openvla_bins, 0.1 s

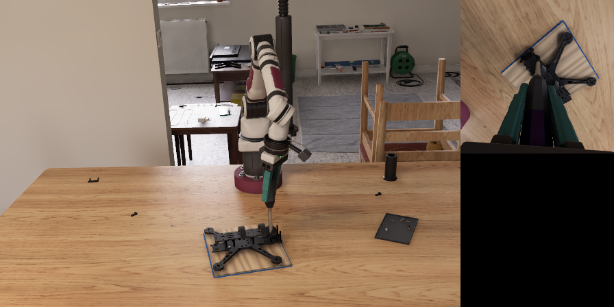R 106 111 1439, -9 87 48, -57 35 -74, 28. Camera 830, -6 -92 -38

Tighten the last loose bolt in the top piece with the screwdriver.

128 129 128 128 128 128 0
